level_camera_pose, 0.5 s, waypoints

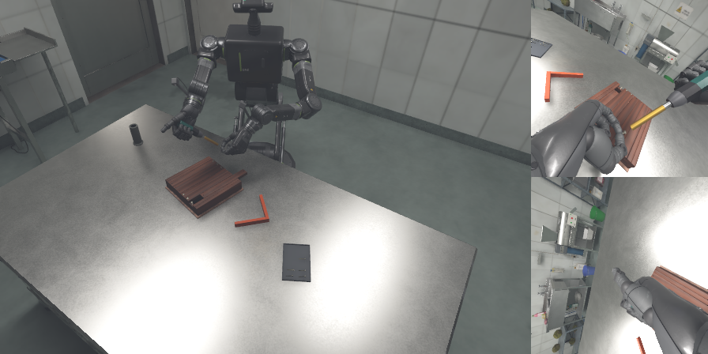R -298 781 1067, 24 6 -97, -71 69 -13, 0, tips 65 95 80, 22 45 71, 5 44 71, -11 41 71, -29 46 72. L -179 926 1173, -84 54 11, -1 -21 98, 0, tips 18 -40 106, 19 -52 108, 7 -44 64, -10 -42 57, -22 -42 52. Base. Camera 1059, 0 68 73, 100 -1 0
R426695517524506403429569487000t500500500i500500500m500500500r500500500l500500500 L455732543416554511499479598000t500500500i500500500m500500500r500500500l500500500 B500500500

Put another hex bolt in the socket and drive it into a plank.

R426695517524507403429570487000t499500500i501501498m500501498r500501498l500500499 L455731543t499498499i501504497m500500501l500500501
